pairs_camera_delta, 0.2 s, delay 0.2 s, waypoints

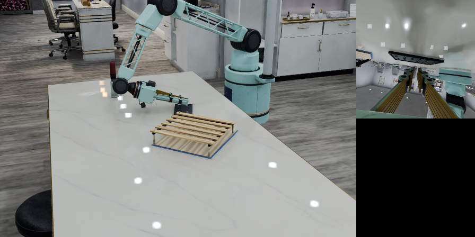R 30 -92 2185, 96 22 19, -10 -37 92, 14. Base. Camera 786, -1 -93 -38

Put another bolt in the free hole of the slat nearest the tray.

position x=+0 y=+11 z=+8 rotation rx=-0.1 ry=+0.9 rz=-0.9 | base forward=+0 left=+0 turn_left=+0.0
